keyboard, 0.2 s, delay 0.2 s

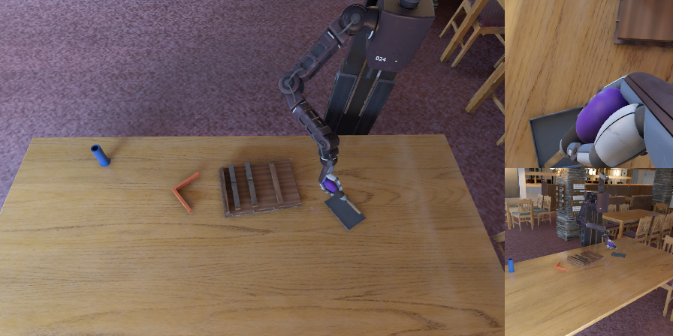R 345 1079 565, 66 48 -58, -63 77 -8, 23, tips 13 22 104, 19 56 105, 6 58 104, -9 36 47, -18 35 42. Base. Camera 1180, 1 85 52, 100 -2 0

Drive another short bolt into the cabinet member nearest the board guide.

> x15 thumb -1 0 0
